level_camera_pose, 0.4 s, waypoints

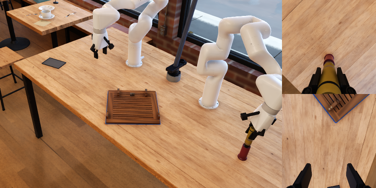R -205 907 1611, 0 100 0, -61 0 -79, 70. L 592 959 1004, -25 97 -2, -5 1 100, 33. Camera 1137, 3 60 80, 100 -6 0
R449727653500600500439500421070 L648740501475597498495501600033

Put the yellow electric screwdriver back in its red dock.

L648740501475597498495501600057
